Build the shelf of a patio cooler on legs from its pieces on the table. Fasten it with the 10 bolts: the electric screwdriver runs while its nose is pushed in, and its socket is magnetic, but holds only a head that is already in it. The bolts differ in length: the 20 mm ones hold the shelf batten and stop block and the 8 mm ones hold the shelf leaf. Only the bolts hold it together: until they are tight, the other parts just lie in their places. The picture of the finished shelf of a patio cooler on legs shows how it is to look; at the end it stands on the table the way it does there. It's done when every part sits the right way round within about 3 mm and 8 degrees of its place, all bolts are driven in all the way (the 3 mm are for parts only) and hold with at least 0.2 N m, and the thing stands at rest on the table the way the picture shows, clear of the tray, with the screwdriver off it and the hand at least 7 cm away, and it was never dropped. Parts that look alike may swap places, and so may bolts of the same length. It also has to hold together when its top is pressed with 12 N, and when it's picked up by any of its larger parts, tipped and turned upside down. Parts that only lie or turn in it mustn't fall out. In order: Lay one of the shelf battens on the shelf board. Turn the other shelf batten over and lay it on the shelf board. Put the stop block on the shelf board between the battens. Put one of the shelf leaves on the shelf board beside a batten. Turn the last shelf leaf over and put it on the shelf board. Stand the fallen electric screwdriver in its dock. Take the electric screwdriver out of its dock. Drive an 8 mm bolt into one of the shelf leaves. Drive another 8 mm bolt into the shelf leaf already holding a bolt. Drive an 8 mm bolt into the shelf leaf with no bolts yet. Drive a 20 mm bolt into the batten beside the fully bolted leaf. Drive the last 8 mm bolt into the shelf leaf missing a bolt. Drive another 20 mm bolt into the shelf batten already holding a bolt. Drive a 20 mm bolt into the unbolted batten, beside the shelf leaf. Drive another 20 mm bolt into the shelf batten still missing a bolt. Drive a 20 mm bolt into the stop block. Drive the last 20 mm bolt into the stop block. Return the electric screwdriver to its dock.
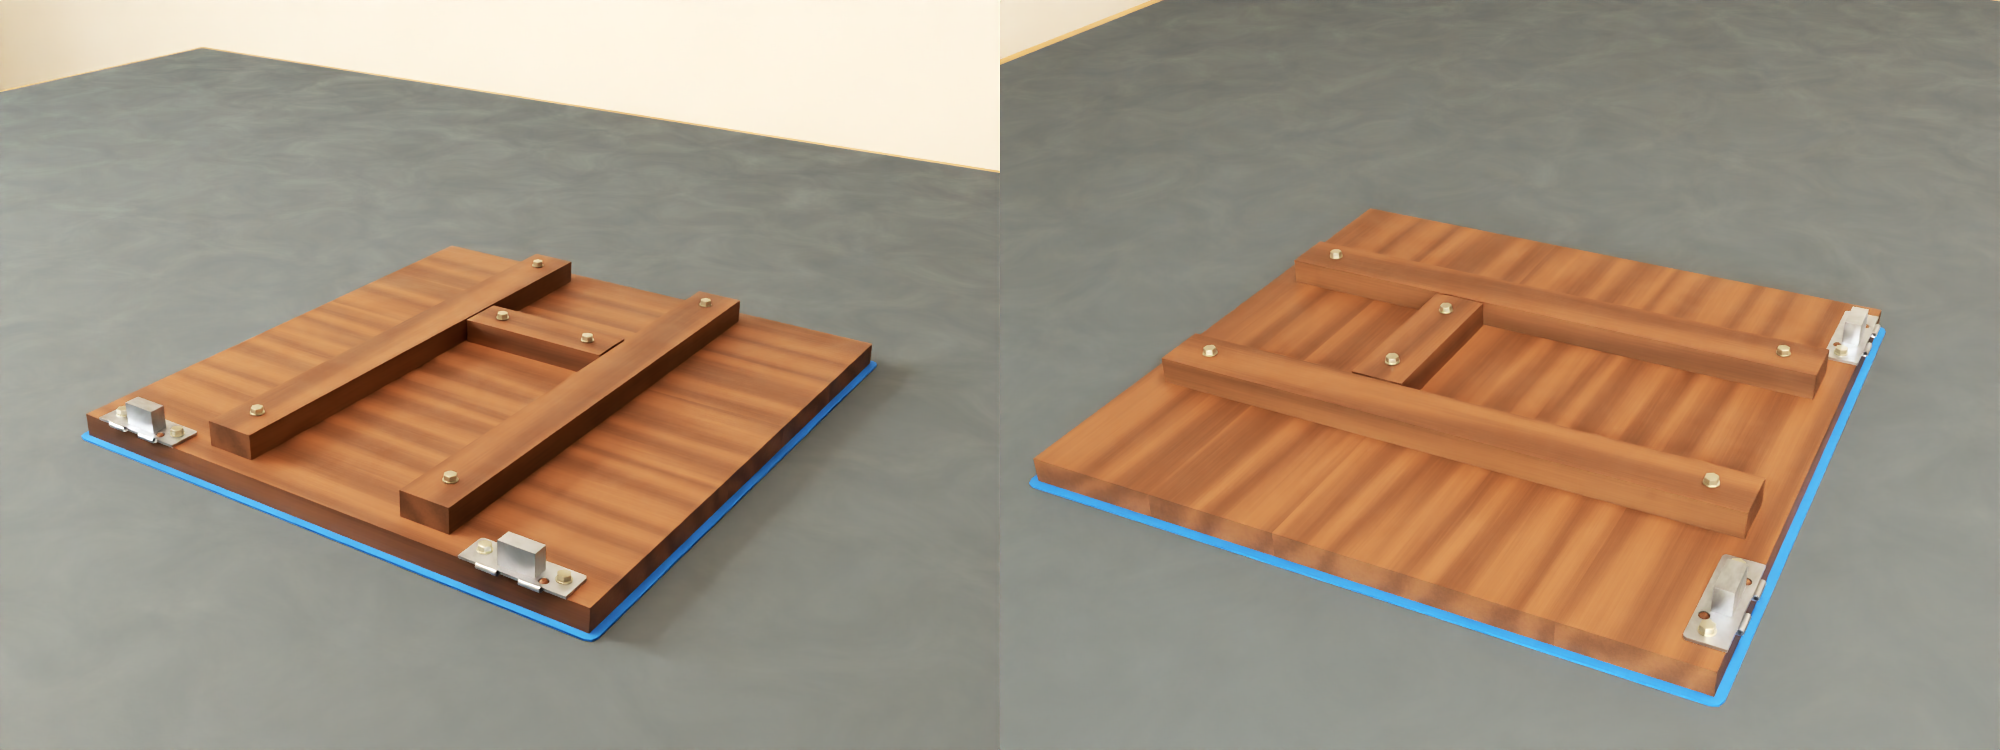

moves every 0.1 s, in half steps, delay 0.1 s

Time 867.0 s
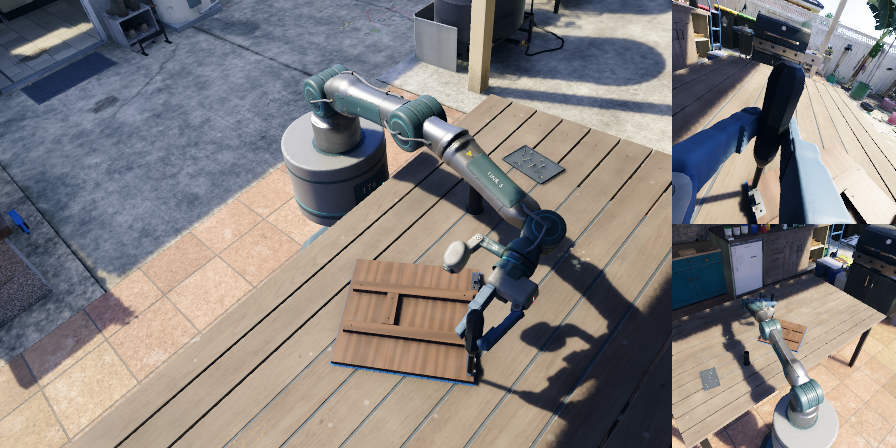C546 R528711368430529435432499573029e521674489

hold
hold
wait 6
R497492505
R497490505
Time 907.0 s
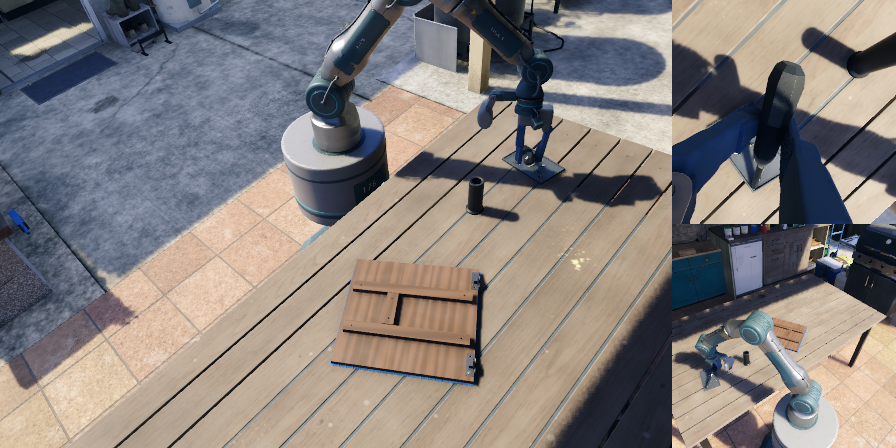C546 R595736514494597478404500528029e526616553

hold
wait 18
R497496503500498500500
R498498501497492491500
R500500500492484477500
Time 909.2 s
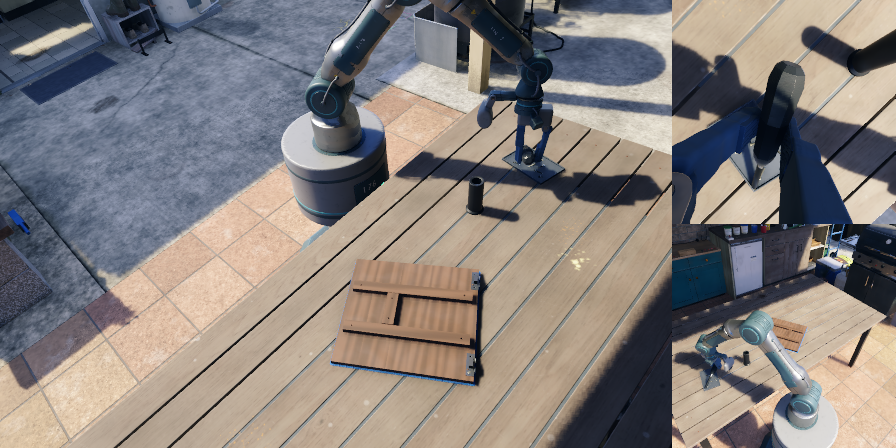C546 R595736515494597478404501528029e526616553

R500500500492480469500
R500500500492478469500
R502500499490478470500
R502498499490478472500
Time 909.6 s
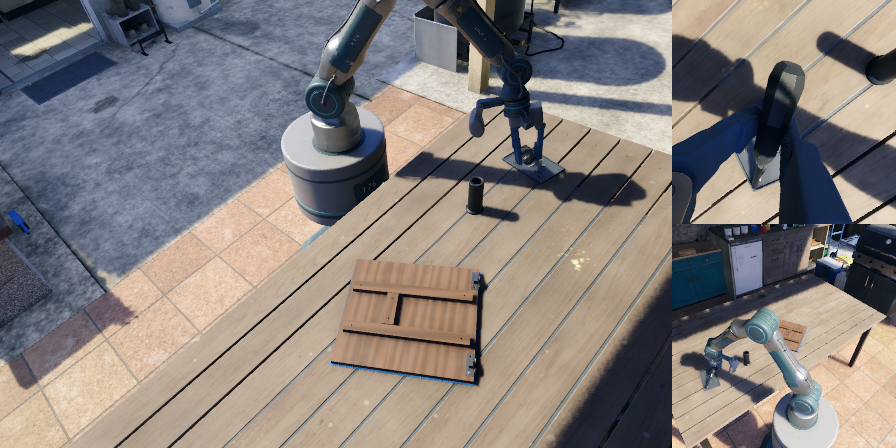C546 R596737514516595473404521517029e519611554

R501498502494484481500
R499498504497492492500
R499498504499496498500
hold
